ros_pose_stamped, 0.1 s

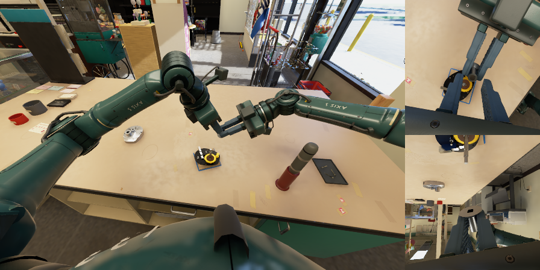R 472 -7 181, -20 86 -48, -92 -33 -20, 14. L 457 17 217, 32 -39 -86, -87 -48 -10, 29. Base. Camera 111 11 503, 72 10 -69, 14 -99 0
right_pose: {position: {x: 0.4720, y: -0.0066, z: 0.1815}, orientation: {x: -0.731, y: 0.452, z: 0.363, w: 0.361}}
right_gripper: {position: 0.0144}
left_pose: {position: {x: 0.4566, y: 0.0167, z: 0.2170}, orientation: {x: 0.824, y: -0.502, z: 0.247, w: 0.087}}
left_gripper: {position: 0.0285}
base: {forward: 0.0000, left: 0.0000, turn_left: 0.000}

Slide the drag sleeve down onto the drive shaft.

right_pose: {position: {x: 0.4720, y: -0.0066, z: 0.1816}, orientation: {x: -0.731, y: 0.452, z: 0.363, w: 0.361}}
right_gripper: {position: 0.0001}
left_pose: {position: {x: 0.4603, y: 0.0112, z: 0.2060}, orientation: {x: 0.823, y: -0.502, z: 0.249, w: 0.088}}
base: {forward: -0.0001, left: -0.0001, turn_left: 0.000}
